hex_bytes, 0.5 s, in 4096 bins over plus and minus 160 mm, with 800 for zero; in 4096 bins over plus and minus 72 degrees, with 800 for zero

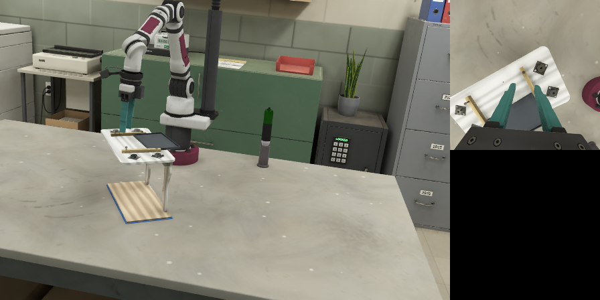R -268 445 1467, -8 100 0, 18 2 98, 40. Camera 669, 3 32 95, 100 -9 0

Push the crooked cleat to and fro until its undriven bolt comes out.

6D448E8028027C94EEFFE
